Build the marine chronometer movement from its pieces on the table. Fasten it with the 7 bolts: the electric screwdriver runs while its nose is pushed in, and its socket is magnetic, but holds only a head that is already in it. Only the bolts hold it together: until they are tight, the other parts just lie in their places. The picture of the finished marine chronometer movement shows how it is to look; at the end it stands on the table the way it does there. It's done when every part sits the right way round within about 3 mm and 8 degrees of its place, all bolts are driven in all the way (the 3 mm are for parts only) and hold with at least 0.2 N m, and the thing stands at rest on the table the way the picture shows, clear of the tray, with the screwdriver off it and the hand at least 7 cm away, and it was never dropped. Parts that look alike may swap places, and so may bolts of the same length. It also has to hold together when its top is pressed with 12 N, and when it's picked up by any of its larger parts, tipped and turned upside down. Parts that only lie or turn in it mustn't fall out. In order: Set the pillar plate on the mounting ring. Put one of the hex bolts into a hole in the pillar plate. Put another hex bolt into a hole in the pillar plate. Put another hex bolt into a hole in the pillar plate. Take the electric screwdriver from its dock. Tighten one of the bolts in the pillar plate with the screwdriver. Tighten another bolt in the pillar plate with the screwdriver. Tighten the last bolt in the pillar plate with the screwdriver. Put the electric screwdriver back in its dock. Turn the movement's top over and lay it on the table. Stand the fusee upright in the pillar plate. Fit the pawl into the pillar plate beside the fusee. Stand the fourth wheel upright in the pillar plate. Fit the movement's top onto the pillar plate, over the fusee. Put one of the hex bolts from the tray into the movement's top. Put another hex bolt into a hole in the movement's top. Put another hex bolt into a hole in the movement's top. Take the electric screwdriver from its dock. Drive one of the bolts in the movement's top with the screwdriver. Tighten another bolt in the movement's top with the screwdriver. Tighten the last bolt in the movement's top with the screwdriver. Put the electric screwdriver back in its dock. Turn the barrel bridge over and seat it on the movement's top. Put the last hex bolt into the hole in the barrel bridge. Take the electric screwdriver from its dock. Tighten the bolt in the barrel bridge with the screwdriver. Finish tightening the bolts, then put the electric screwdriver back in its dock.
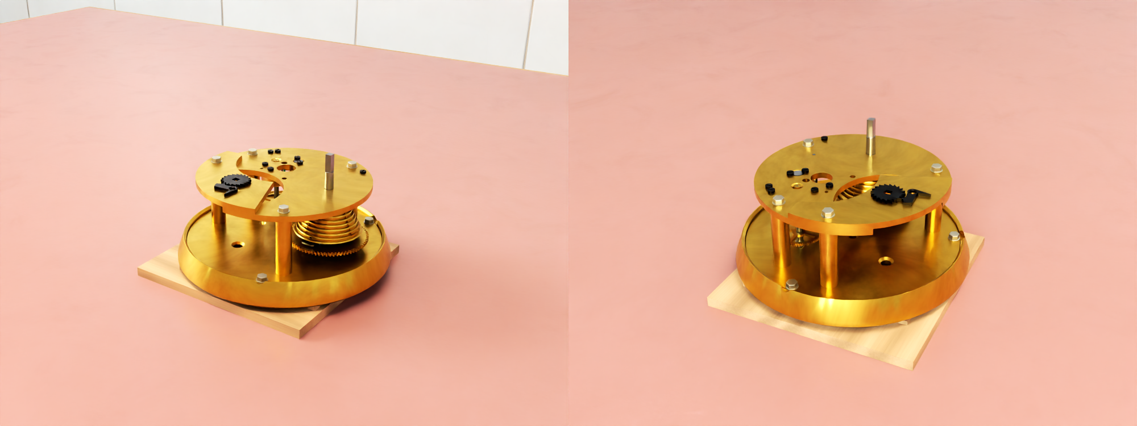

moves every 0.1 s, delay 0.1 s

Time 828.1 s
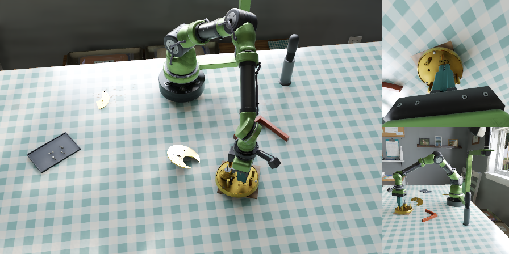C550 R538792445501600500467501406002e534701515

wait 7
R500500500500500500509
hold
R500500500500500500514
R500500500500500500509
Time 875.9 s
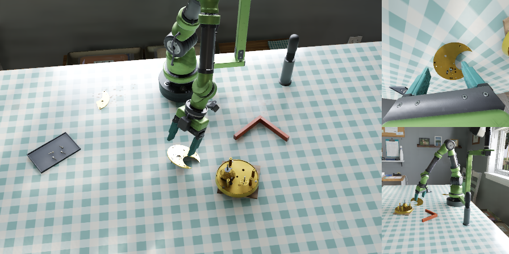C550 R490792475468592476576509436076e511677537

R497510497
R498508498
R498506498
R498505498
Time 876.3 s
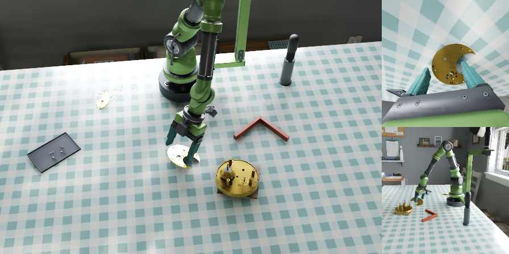C550 R489796474468592476576509436076e514680532

R499504499
R500502499
hold
R500500500
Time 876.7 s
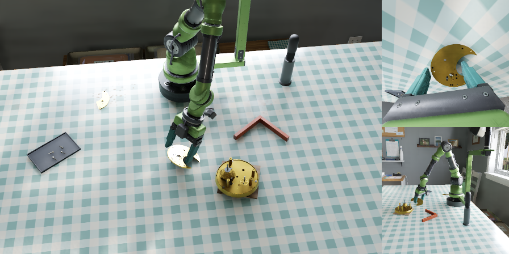C550 R488798473468592476576509436076e515681530

R500500500500500500460
R500500500500500500460
R500500500500500500460
R500500500500500500460
R500500500500500500490
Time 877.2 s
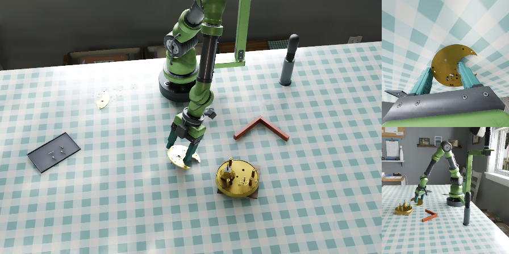C550 R488798473468592476576509436064e515681530

R500500500500500500490
R500500500500500500490
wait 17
R500498500
R500495500
R500489499
R501483499501499500500
R503479497502496500500
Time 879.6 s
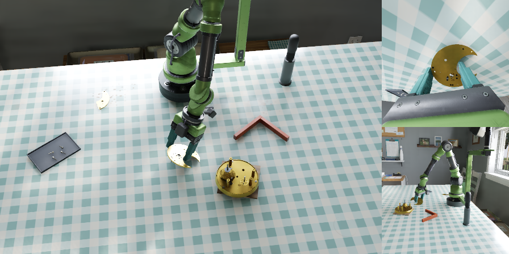C550 R488796473468592476576509436064e513680532

R505478495503493500500
R508481492505490500500
R512484489506487500500
R514486488507485501500
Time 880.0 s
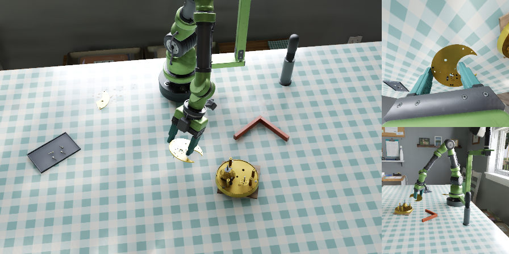C550 R491786471471593478583513446064e506676537

R515488488507484500500
R515490488507483499500
R515491488507483499500
R516492488507483500500
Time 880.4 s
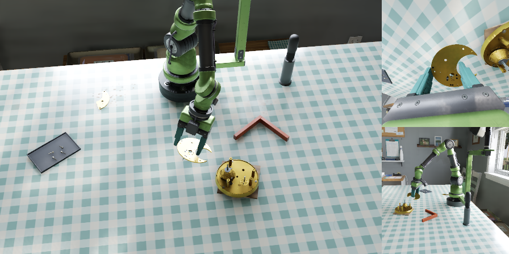C550 R497782466476595481593517467064e505676535

R516493488507482500500
R516494488506482499500
R516494489506483498500
R517494490506483498500
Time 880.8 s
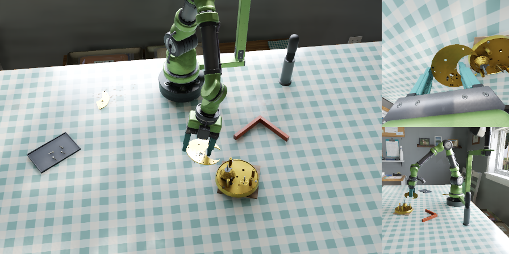C550 R505778460481597486598518498064e506678530

R517494490505483498500
R517495489505483498500
R517496489505482498500
R518496490504482498500
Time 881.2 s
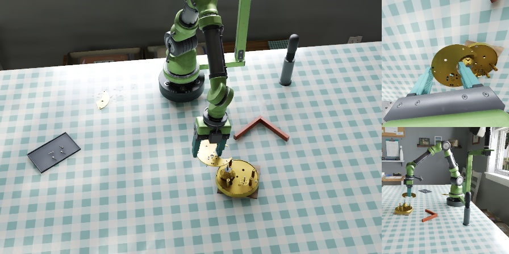C550 R512776456487599490596515521064e506679527

R518495490504483498500
R518495490504483497500
R518496490504482497500
R519497491504482497500
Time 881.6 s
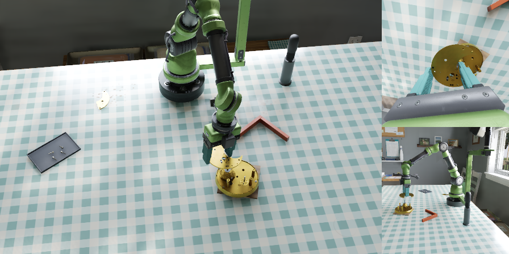C550 R520774451493600494586509550064e507682521

R519499491503483497500
R518501492503484497500
R516501494502486497500
R512501496502489498500
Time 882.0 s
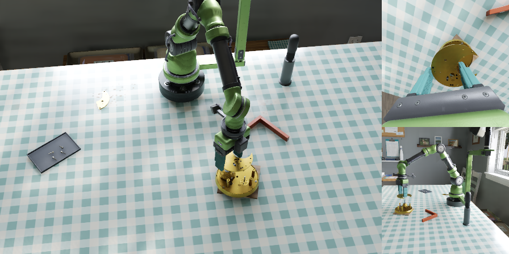C550 R528775448498600499571502571064e508686516

R508501497501493498500
R504501498501496499500
hold
hold
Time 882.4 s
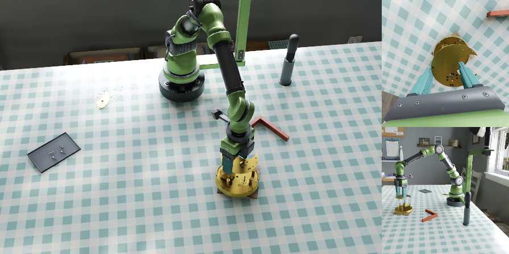C550 R531775447500600500564500577064e509687514

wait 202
R500500500
R500502500
R500506500
R500508500
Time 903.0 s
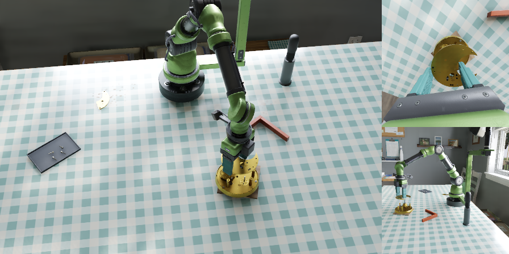C550 R531776447500600500564500577064e509687514

R500510501500499500500
R500510501
R500509500
R499506500
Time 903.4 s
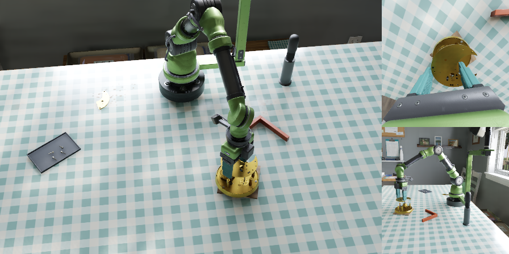C550 R532780447500600500563500578064e509688513

R499503500
R500501500
hold
hold
hold
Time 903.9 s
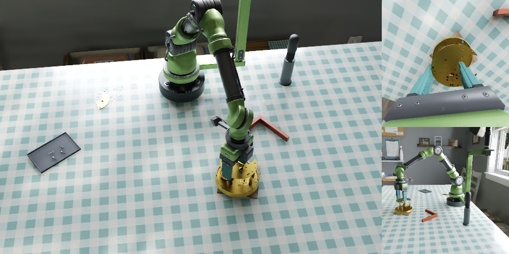C550 R531782447500600500563500578064e509688512

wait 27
R500500500
R499501500
R499502500500500499500
R499502500
hold
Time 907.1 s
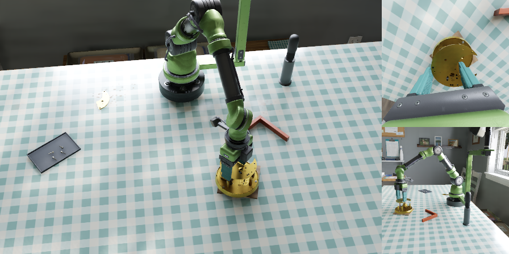C550 R531783447501600500563500578064e509689512

R500501500
R500501500
R500501500
R500501500
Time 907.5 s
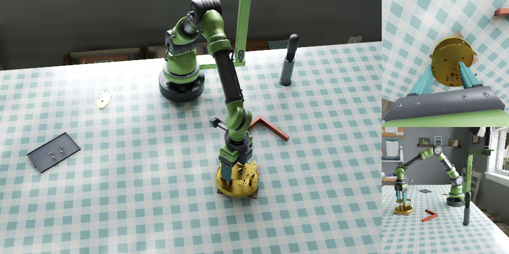C550 R531783447501600500563500578064e509689512

R500502500
hold
hold
hold
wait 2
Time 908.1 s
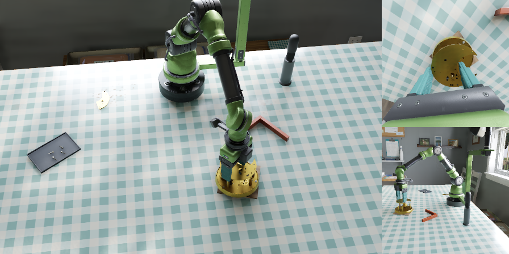C550 R531783447501600500563500578064e509689512

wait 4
R500501500
hold
R500499500
hold
R500498500
hold
